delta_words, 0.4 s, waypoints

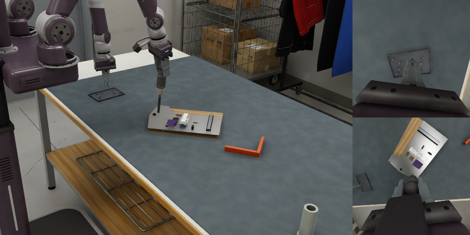R -36 587 1567, 14 96 23, 58 10 -80, 36. L -310 774 1874, 5 100 -4, -94 4 -34, 2. Base. Camera 845, 1 45 89, 100 -2 0

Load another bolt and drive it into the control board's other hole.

R left 25 up 9 away 7 tipaway 7 ccw 5 tipleft 6 close 9 L right 36 up 1 near 59 tipnear 14 ccw 8 tipright 10 close 2 B500500500
